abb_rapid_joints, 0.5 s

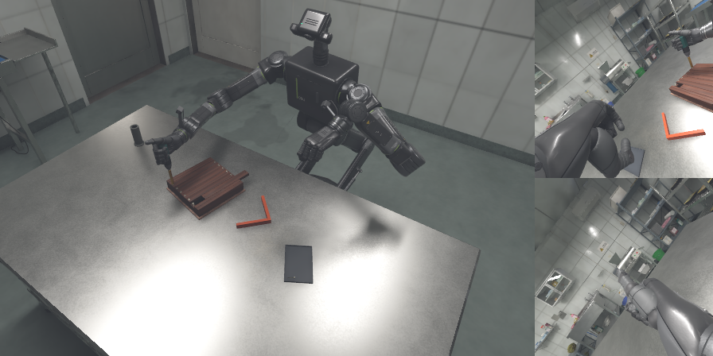R joints 71 25 -52 65 26 -10 122, 787 -104 235, 50 87 4, 87 -50 -1, 0, tips 65 95 80, 22 42 69, 5 41 69, -12 39 69, -29 46 72. L joints 60 65 -15 124 67 -84 30, 485 302 274, 30 -6 -95, -93 20 -31, 6, tips 18 -32 107, 18 -62 108, 6 -43 74, -10 -40 66, -21 -39 60. Torso joints 191. Base. Camera 1248 847 1059, -53 -51 -68, -70 72 1
T_ROB_R: MoveAbsJ [70.9,25.3,-52.0,64.9,26.1,-10.0,121.6], vmax, fine, tool0;
T_ROB_R: g_MoveTo 0.0;
T_ROB_R: Set_thumb [64.9,95.2,80.0];
T_ROB_R: Set_index [22.0,42.1,68.9];
T_ROB_R: Set_middle [5.0,41.2,69.3];
T_ROB_R: Set_ring [-11.7,39.3,68.9];
T_ROB_R: Set_little [-28.9,45.9,72.2];
T_ROB_L: MoveAbsJ [60.1,64.8,-15.1,124.4,67.1,-84.3,29.6], vmax, fine, tool0;
T_ROB_L: g_MoveTo 5.9;
T_ROB_L: Set_thumb [17.7,-31.7,106.7];
T_ROB_L: Set_index [17.8,-61.9,108.0];
T_ROB_L: Set_middle [6.4,-43.4,74.2];
T_ROB_L: Set_ring [-10.0,-40.4,66.2];
T_ROB_L: Set_little [-21.2,-39.2,59.9];
Set_torso [191.0];
Set_base [0.0,0.0,0.0];

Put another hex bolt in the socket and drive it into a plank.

T_ROB_R: MoveAbsJ [70.0,24.8,-51.5,64.2,25.6,-9.1,121.5], vmax, fine, tool0;
T_ROB_R: Set_thumb [64.3,95.5,80.0];
T_ROB_R: Set_index [22.2,43.3,65.3];
T_ROB_R: Set_middle [5.0,42.5,65.6];
T_ROB_R: Set_ring [-12.2,39.8,65.7];
T_ROB_R: Set_little [-29.1,46.2,71.0];
T_ROB_L: MoveAbsJ [60.3,64.7,-15.2,124.3,67.1,-84.4,29.5], vmax, fine, tool0;
T_ROB_L: g_MoveTo 6.1;
T_ROB_L: Set_thumb [17.8,-31.8,106.7];
T_ROB_L: Set_index [18.3,-62.2,108.2];
T_ROB_L: Set_middle [6.3,-43.1,74.8];
T_ROB_L: Set_ring [-10.0,-40.4,66.3];
T_ROB_L: Set_little [-20.6,-38.7,59.8];
Set_base [-0.1,0.1,0.0];
